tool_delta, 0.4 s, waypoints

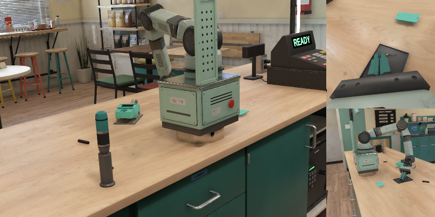R 182 530 2027, 80 59 -8, -10 0 -100, 6. Camera 552, -1 26 97, 100 5 0

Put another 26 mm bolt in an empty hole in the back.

R510501489501499499494
